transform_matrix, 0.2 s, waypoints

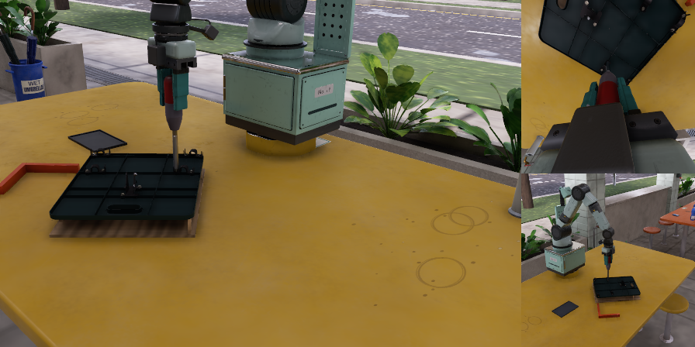R 392 41 201, 1 0 -100, -3 -100 0, 35. Camera 1030 854 479, -69 -61 -39, -67 74 2
matrix: 0.999 -0.031 0.010 0.392 -0.031 -1.000 -0.003 0.041 0.010 0.002 -1.000 0.201; gripper: 0.035

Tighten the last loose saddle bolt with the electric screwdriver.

matrix: 0.999 -0.030 0.012 0.393 -0.031 -1.000 0.007 0.040 0.012 -0.007 -1.000 0.203; gripper: 0.025
